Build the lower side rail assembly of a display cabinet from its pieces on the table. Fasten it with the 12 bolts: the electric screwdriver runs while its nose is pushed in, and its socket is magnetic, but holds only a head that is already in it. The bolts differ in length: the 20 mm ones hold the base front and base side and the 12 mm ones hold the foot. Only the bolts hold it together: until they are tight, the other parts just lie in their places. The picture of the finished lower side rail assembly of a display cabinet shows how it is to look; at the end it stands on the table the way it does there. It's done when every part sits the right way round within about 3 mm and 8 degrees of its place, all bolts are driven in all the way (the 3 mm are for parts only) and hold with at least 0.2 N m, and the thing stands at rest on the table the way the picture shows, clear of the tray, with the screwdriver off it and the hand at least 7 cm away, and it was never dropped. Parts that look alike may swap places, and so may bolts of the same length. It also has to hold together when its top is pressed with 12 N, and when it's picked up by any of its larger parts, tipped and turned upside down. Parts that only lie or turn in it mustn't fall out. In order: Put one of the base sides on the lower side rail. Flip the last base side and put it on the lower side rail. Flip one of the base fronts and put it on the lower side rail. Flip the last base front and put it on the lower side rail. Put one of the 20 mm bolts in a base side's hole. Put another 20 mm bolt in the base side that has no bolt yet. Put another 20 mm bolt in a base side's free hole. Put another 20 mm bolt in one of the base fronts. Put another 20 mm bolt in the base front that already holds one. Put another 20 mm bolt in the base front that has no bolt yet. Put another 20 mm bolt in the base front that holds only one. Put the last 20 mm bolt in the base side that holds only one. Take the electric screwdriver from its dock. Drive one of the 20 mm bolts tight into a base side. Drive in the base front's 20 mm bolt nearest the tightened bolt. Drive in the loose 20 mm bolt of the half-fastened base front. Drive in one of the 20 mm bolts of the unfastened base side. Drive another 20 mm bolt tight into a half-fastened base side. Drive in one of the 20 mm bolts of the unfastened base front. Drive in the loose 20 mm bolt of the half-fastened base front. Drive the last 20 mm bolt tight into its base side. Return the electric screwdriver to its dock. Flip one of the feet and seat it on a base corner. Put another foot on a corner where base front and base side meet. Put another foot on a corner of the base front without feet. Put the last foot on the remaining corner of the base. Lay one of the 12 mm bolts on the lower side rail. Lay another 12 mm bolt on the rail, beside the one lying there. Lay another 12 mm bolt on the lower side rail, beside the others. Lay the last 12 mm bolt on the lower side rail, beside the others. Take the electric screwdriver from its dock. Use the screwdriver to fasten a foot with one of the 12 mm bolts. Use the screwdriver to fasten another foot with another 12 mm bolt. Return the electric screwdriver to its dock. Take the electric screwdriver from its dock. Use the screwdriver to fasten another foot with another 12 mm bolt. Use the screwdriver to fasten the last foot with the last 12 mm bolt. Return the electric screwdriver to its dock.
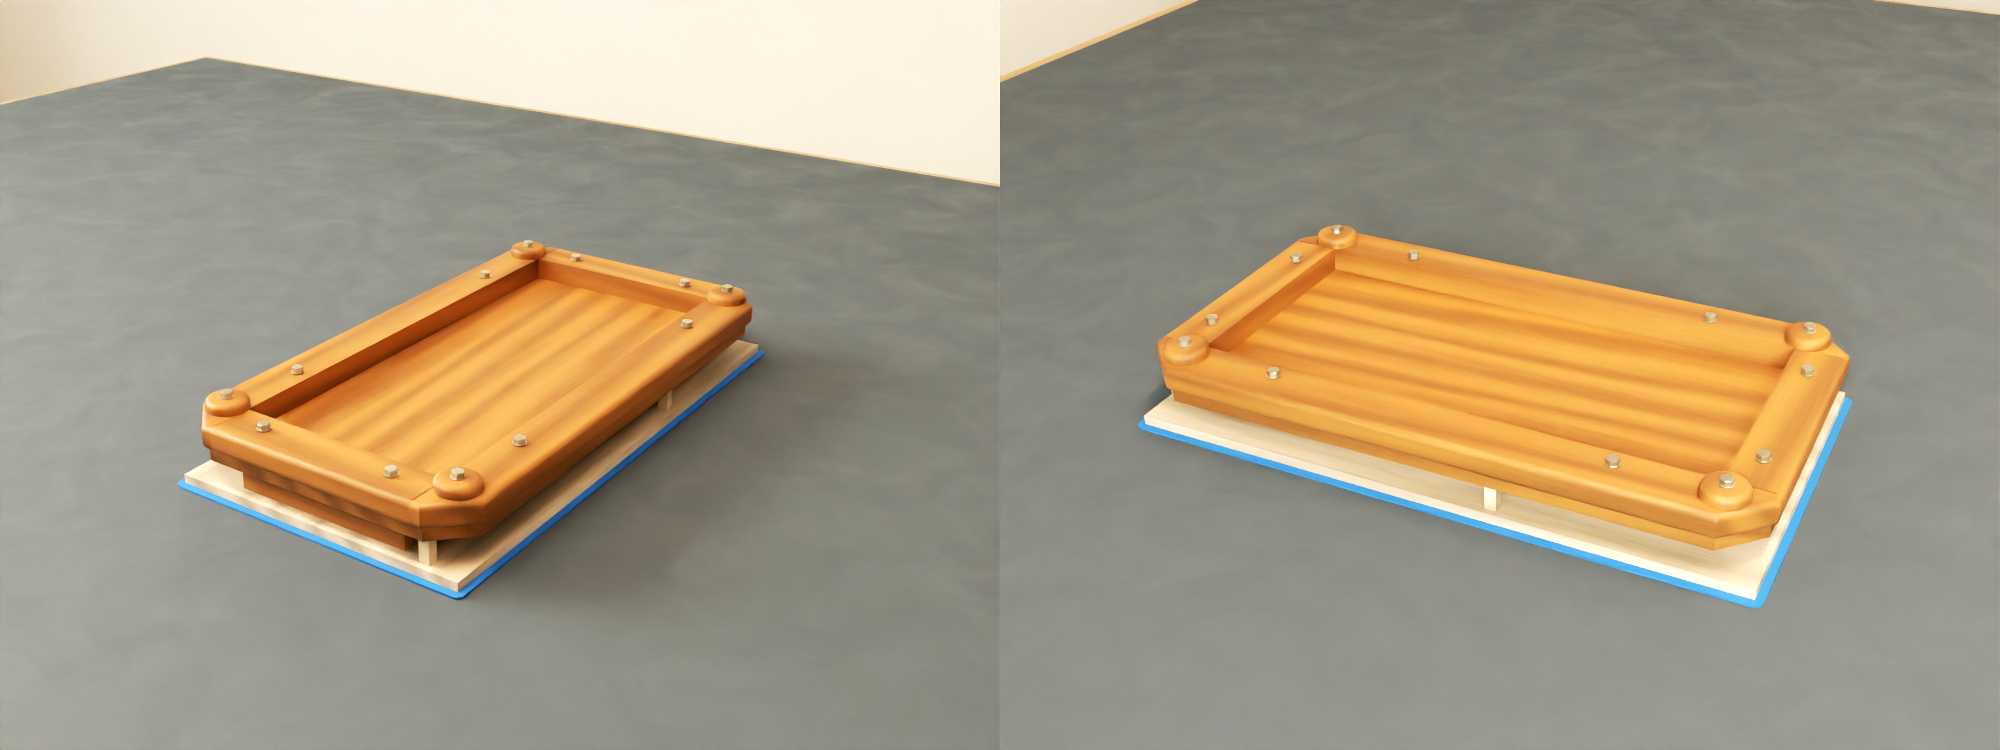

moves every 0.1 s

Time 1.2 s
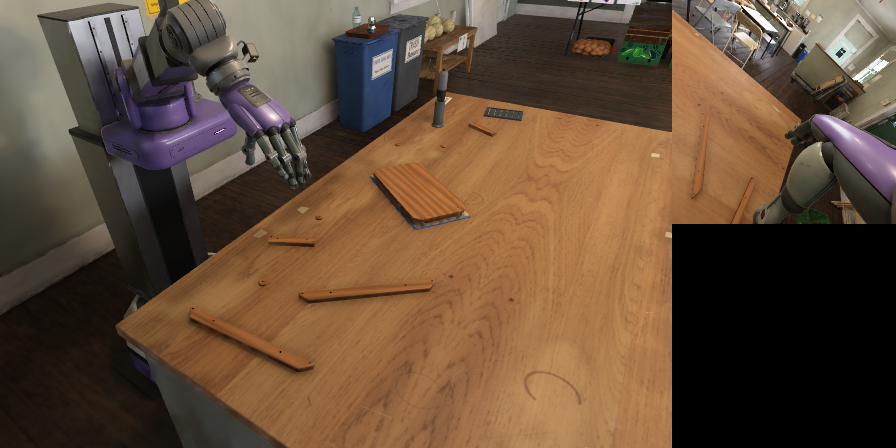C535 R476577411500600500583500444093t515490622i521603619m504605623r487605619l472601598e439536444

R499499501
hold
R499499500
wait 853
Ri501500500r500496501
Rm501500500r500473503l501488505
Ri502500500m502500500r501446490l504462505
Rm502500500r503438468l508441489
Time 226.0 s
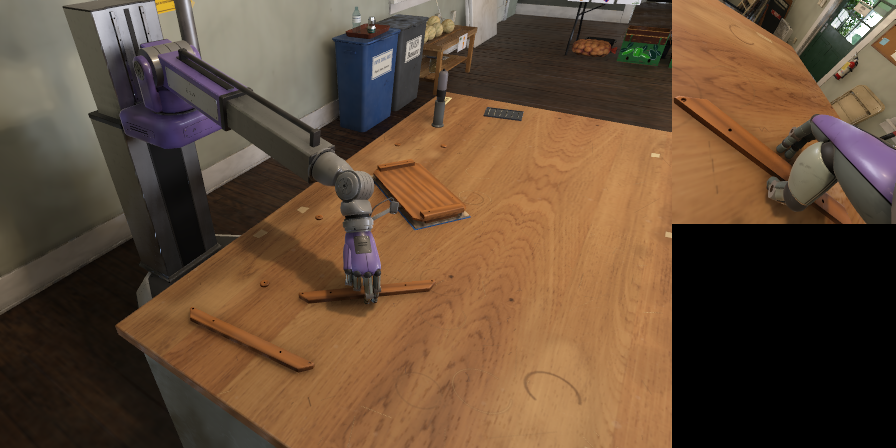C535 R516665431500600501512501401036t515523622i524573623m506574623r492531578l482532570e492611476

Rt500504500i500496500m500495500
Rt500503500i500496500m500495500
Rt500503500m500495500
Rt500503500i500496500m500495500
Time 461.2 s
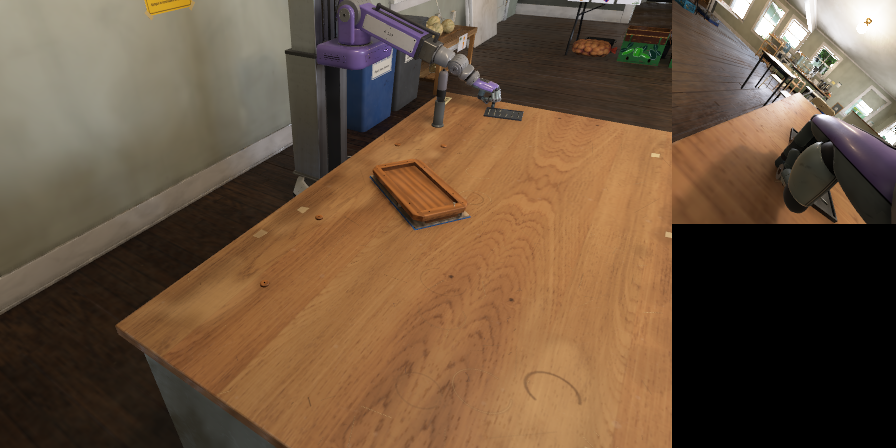C535 R665667709526596489588472461000t521544580i518550619m506537586r491531578l480532571e606619735

R498501497
R496502494
R494501491500497501500
R492501490500493501500
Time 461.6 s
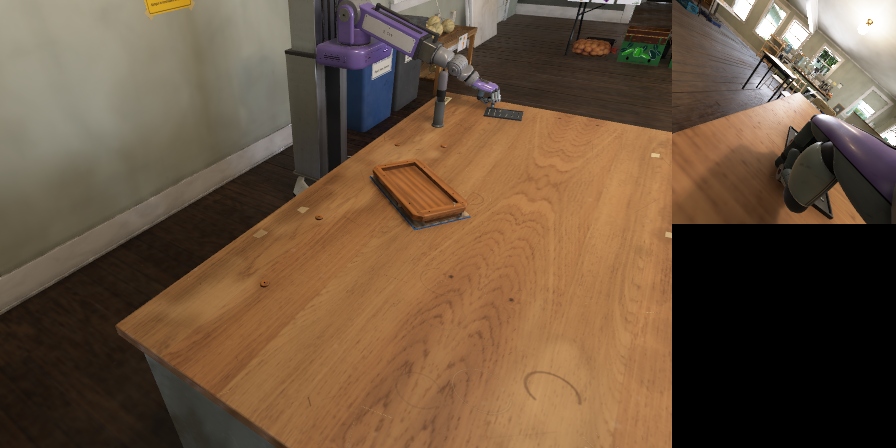C535 R663667707525596490589473464000t521544580i518550619m506537586r491531578l480532571e605619733

R491501488500491500500
R490501486500489500500i499500500
R489501485500489500500
R490501484500489500500
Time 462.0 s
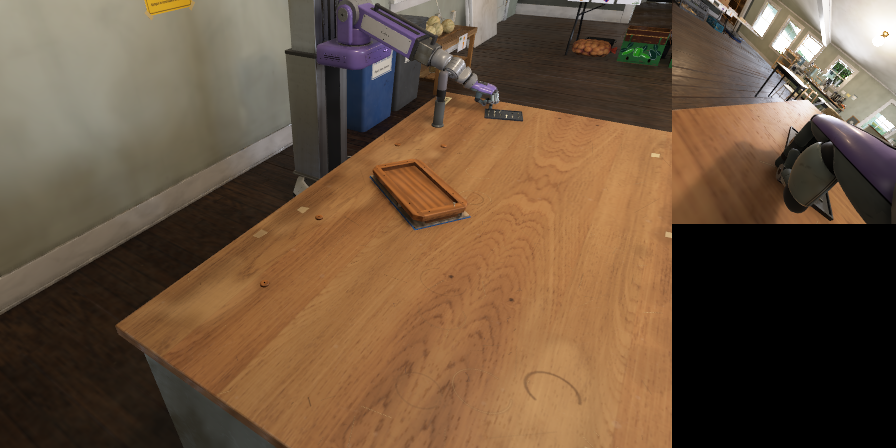C535 R660667703527596494593472477000t521544580i518550619m506537586r491531578l480532571e602619725

R490501484500489500500
R491501483500489500500
R492501483500489500500
R493501483499489500500
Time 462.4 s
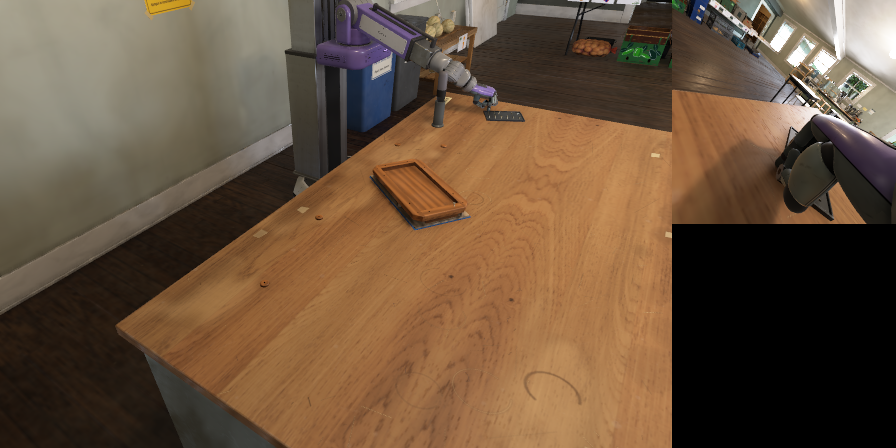C535 R657667698528596498596472490000t521544580i518550619m506537586r491531578l480532571e599619714

R493501482499489501500
R493501482500489501500
R494501482500489500500
R495501482499489500500
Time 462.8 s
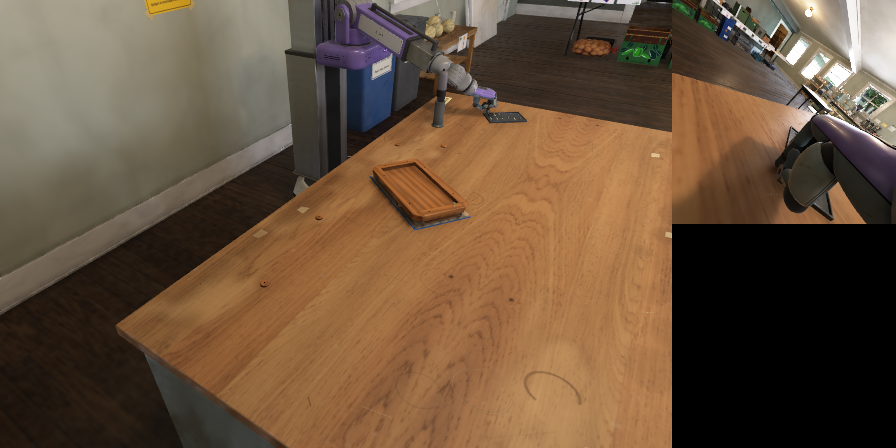C535 R655667692528596503596472508000t521544580i518550619m506537586r491531578l480532571e599619704

R497501487499493500500
hold
hold
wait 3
R499499500
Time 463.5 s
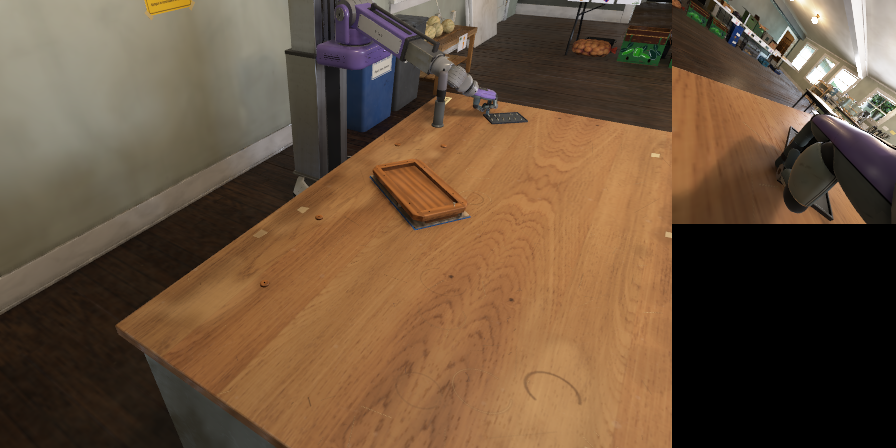C535 R654667690527596504595472512000t521544580i518549619m506537586r491531578l480532571e599620699

R499497502
R499492503
R499487503
R499484502
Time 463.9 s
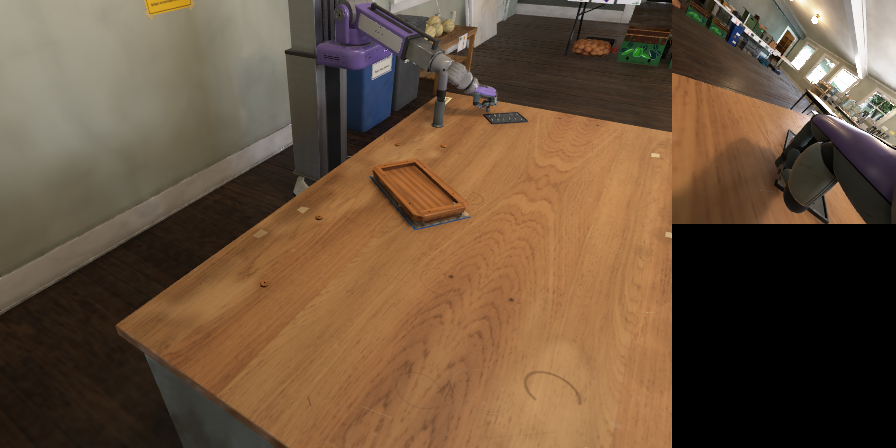C535 R654663691527596503595473512000t521544580i518550619m506537586r491531578l480532571e599617700

R499483501
R499489500
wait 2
R500499500
hold
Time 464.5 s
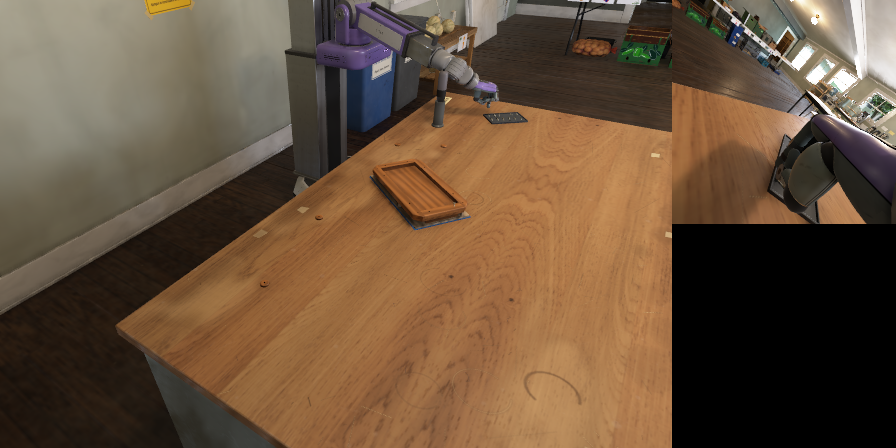C535 R654660691527596503595473512000t521544580i518550619m506537586r491531578l480532571e598613701

hold
R499499500
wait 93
R502492497
R507483493
R517480483
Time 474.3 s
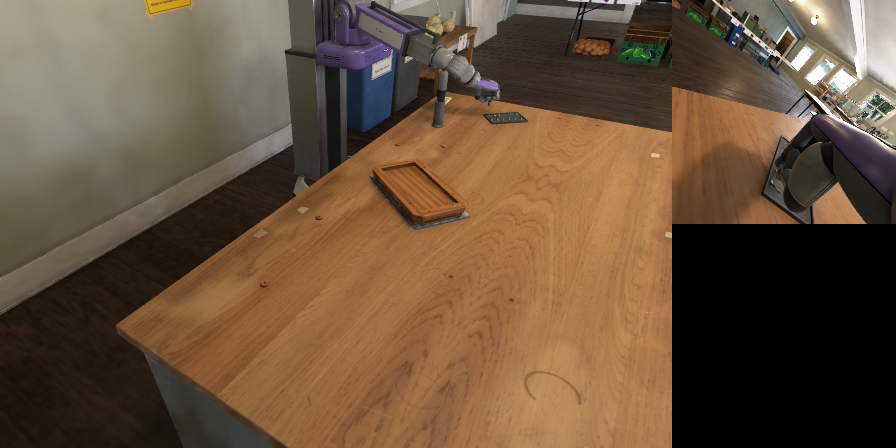C535 R655657690527596504595473512000t521544580i518550619m506537586r491531578l480532571e600611700

R527482473
R534489465
R537496463500501500500
R536506463
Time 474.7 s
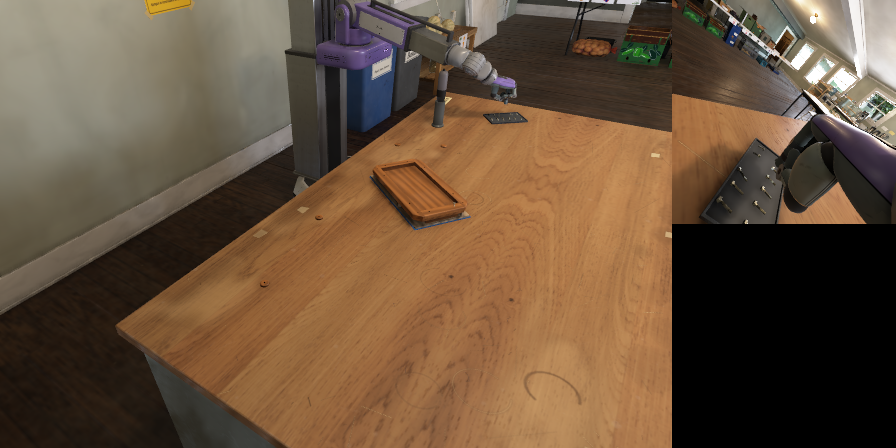C535 R669652677527596504596473512000t521544580i518550619m506537586r491531578l480532571e613607687

R534514466
R528518472
R522517479
R513515487499501499500
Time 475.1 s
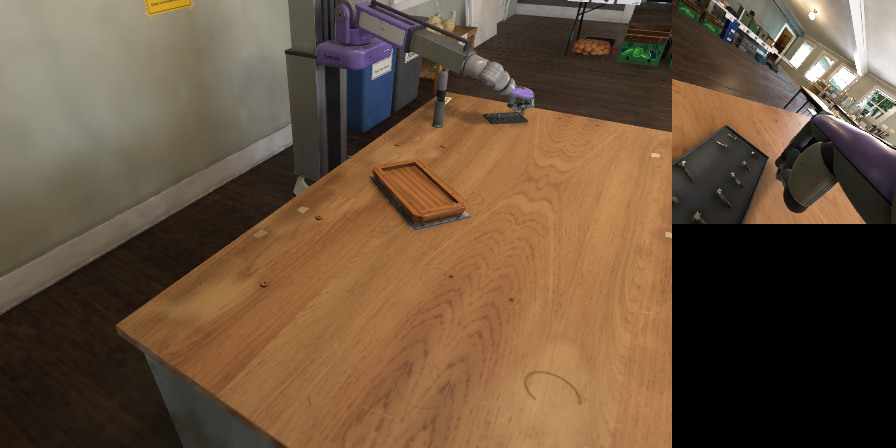C535 R680658666526596504596473511000t521544580i518550619m506537586r491531578l480532571e625613675

R506514494
R501510499
R499504501
hold
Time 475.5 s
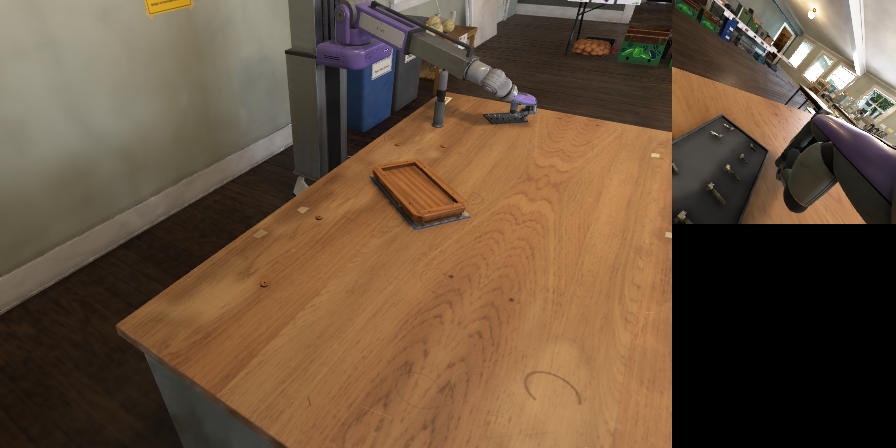C535 R683663663527596503596473511000t521544580i518550619m506537586r491531578l480532571e626617674

hold
R499499500
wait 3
R499500500
R499503501
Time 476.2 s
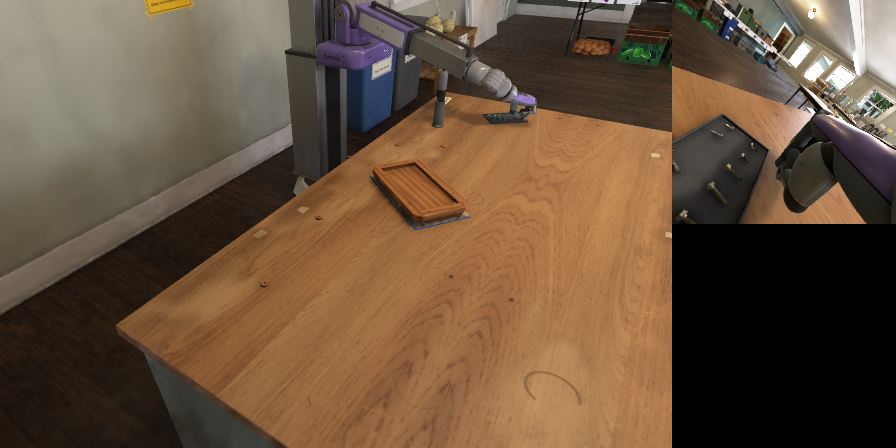C535 R682664663527596503596473511000t521544580i518550619m506537586r491531578l480532571e626618674

R499506501
R499507501
R499505501
hold
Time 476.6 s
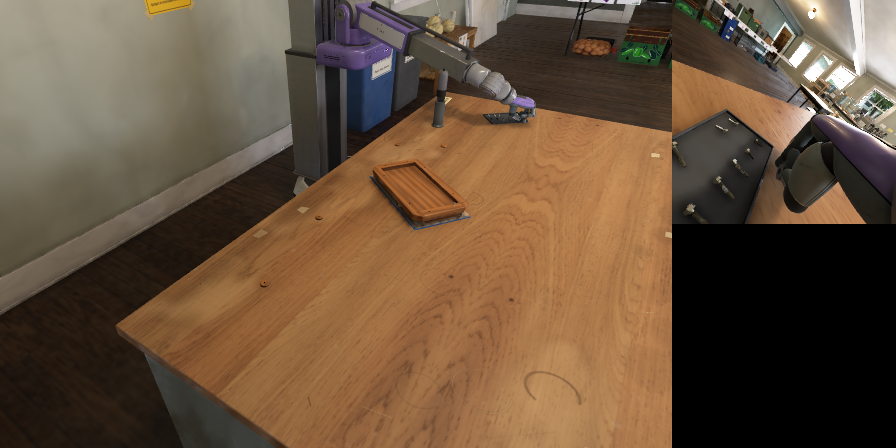C535 R682666664527596503596473511000t521544580i518550619m506537586r491531578l480532571e626620674

R500500500
hold
hold
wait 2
R499500501
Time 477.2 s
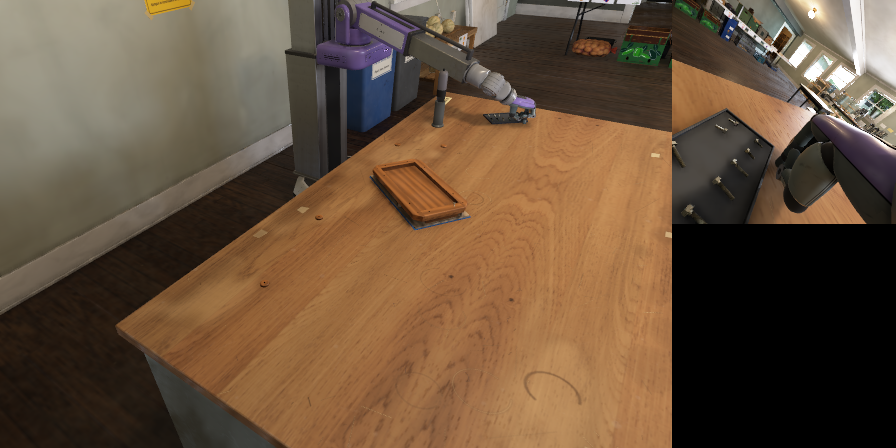C535 R683667664527596503596473511000t521544580i518550619m506537586r491531578l480532571e626620674

hold
R499501500
R499501501
R498502504
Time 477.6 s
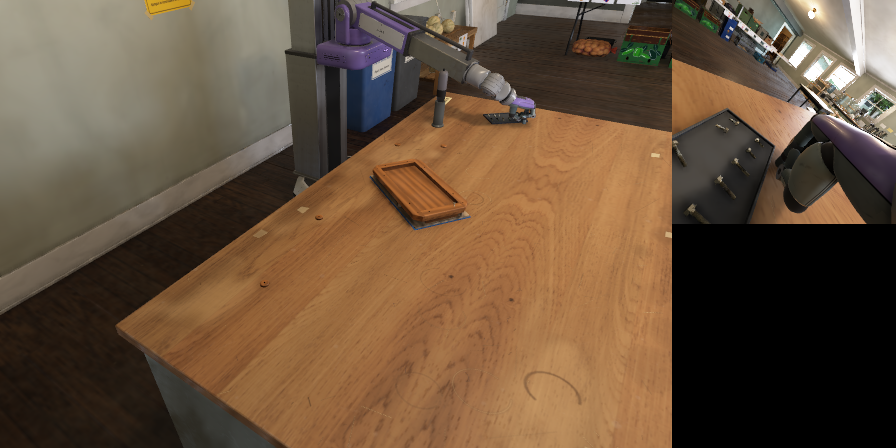C535 R682667664527596503596472510000t521544580i518550619m506537586r491531578l480532571e626621674

R499501508500499500500
R500501510500497500500i500499500
R501501511500494500500
R501501513500491500500
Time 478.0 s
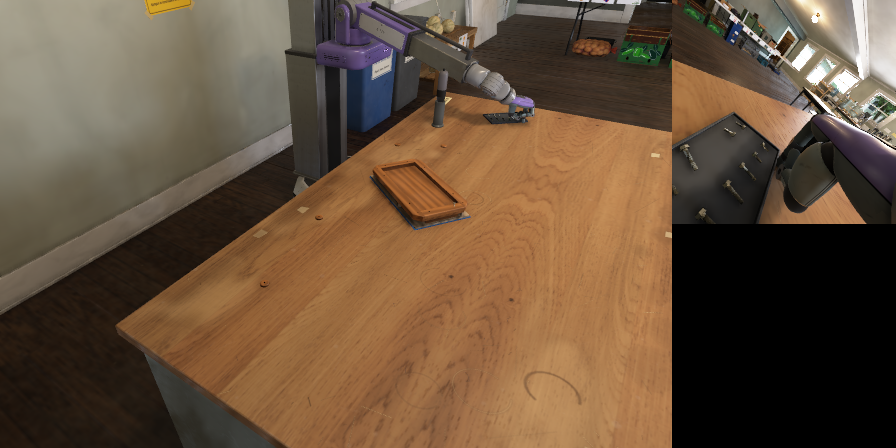C535 R683667667527596504595472515000t521544580i518550619m506537586r491531578l480532571e626621675

R502501516501489500500
R502501517501489500500i500498499
R501501517500489501500
R501501517500489501500
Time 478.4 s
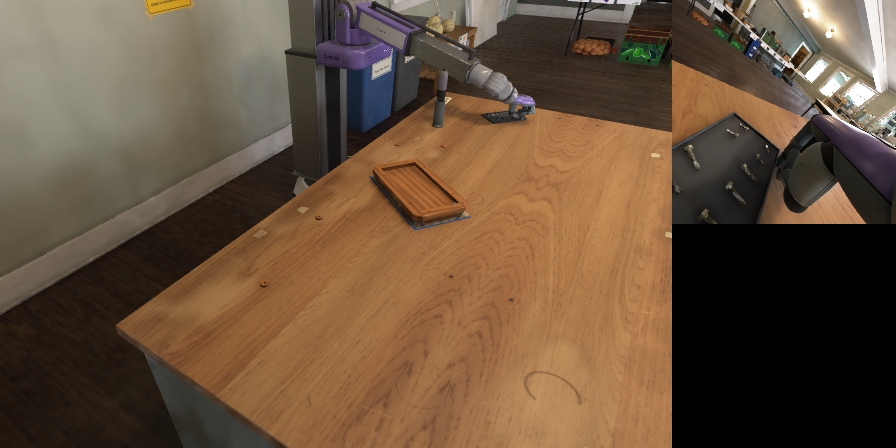C535 R683667673526596508592473529000t521544580i518551619m506537586r491531578l480532571e629621675

R500501517500488500500
R499501517501488500500i501497499
R498501517501489500500
R498500517500489500500
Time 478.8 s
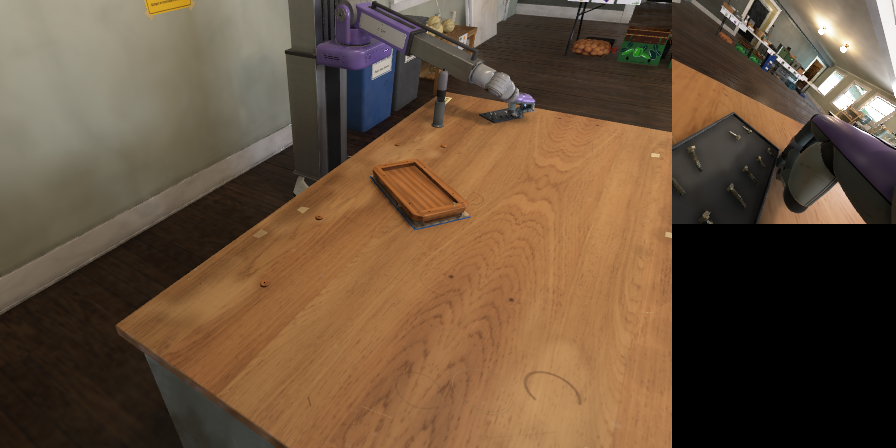C535 R684667678525596512586472543000t521544580i518550619m506537586r491531578l480532571e632621675

R497500517500488500500i500497499
R497501516500488501500
R496501516501489501500
R495501516501489500500i501497499
